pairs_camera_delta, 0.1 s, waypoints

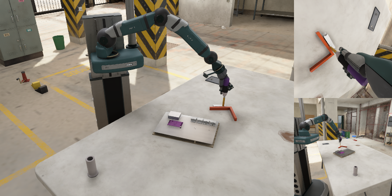R 498 -39 1439, 52 78 -35, 38 15 91, 0, tips 71 93 78, 22 47 84, 5 40 72. Base. Camera 815, -4 -88 -48

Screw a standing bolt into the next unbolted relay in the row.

position x=+4 y=+0 z=-2 rotation rx=+0.0 ry=-0.7 rz=-0.5 thumb thumb_x=-7 thumb_y=+3 thumb_z=+2 index index_x=+0 index_y=-2 index_z=-7 middle middle_x=+0 middle_y=+2 middle_z=-7 | base forward=+0 left=+0 turn_left=+0.0
